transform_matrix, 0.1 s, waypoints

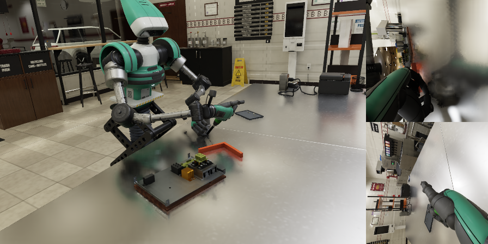R 581 -41 163, -18 96 19, 83 25 -50, 0, tips 66 95 80, 22 45 77, 5 43 76, -11 41 74, -29 45 75. L 493 -104 3, 75 0 -66, 0 100 0, 0, tips 18 -39 106, 20 -51 107, 6 -44 65, -10 -42 58, -21 -41 53. Base. Camera 1034 -1159 484, -51 80 -32, 85 52 -6
right matrix: 0.530 0.828 -0.181 0.581 -0.067 0.254 0.965 -0.041 0.845 -0.500 0.190 0.163; gripper: 0.000; thumb: 0.066 0.095 0.080; index: 0.022 0.045 0.077; middle: 0.005 0.043 0.076; ring: -0.011 0.041 0.074; little: -0.029 0.045 0.075
left matrix: -0.659 -0.001 0.752 0.493 -0.001 1.000 0.000 -0.104 -0.752 -0.001 -0.659 0.003; gripper: 0.000; thumb: 0.018 -0.039 0.106; index: 0.020 -0.051 0.107; middle: 0.006 -0.044 0.065; ring: -0.010 -0.042 0.058; little: -0.021 -0.041 0.053
base: 0.000 0.000 0.000

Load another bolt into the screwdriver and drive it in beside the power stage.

right matrix: 0.536 0.826 -0.173 0.579 -0.076 0.251 0.965 -0.042 0.841 -0.504 0.198 0.160; thumb: 0.064 0.095 0.080; index: 0.022 0.046 0.074; middle: 0.005 0.045 0.072; ring: -0.011 0.041 0.072; little: -0.029 0.045 0.074
left matrix: -0.658 -0.003 0.753 0.495 -0.002 1.000 0.002 -0.104 -0.753 0.000 -0.658 0.002; thumb: 0.018 -0.043 0.104; index: 0.020 -0.048 0.106
